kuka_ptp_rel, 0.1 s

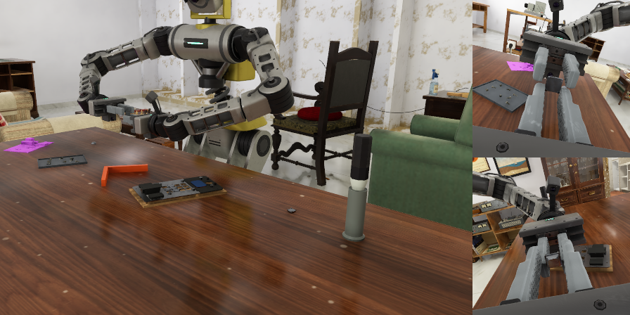R joints 62 49 -92 101 3 38 -121, 401 -10 947, 1 100 0, 100 -1 -1, 25. L joints 56 48 -87 99 -4 38 -118, 400 10 925, 1 -100 -2, -100 -1 2, 16. Torso joints 391. Base. Camera 1199 1130 1194, -73 -63 -28, -66 75 2

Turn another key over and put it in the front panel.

R: PTP_REL {A1 -0.04, A2 0.66, A3 0.04, A4 0.08, A5 -0.10, A6 0.58, A7 0.06}
R: GRIP(31.1)
L: GRIP(10.6)
